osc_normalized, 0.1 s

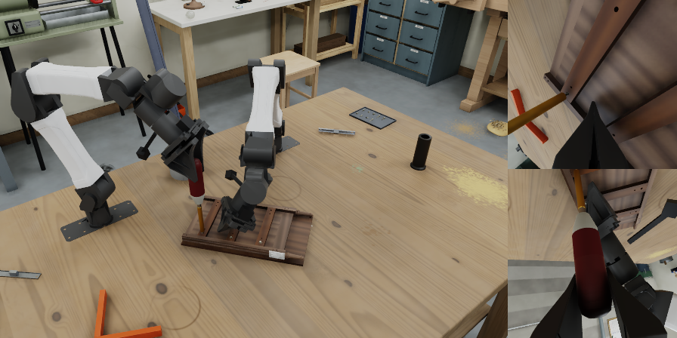R 300 -112 214, 56 44 -71, -61 79 0, 35. L 315 -70 32, -10 -58 -81, 42 71 -56, 0. Camera 1027 -464 782, -67 47 -58, 59 81 -2

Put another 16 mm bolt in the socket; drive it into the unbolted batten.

[0.001, 0.001, -0.003, 0.000, 0.000, 0.000, 0.20, 0.000, 0.000, 0.000, -0.005, 0.006, 0.003, 1.00]
